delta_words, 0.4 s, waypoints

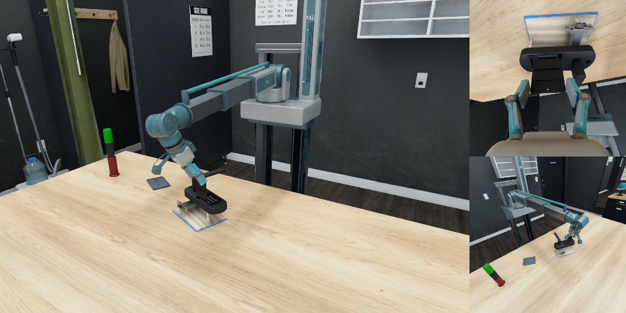R -135 447 983, 37 88 28, -60 0 80, 66. Base. Camera 1378, -1 35 93, 100 2 0

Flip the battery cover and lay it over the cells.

R right 1 down 3 tipaway 0 close 11 B500500500
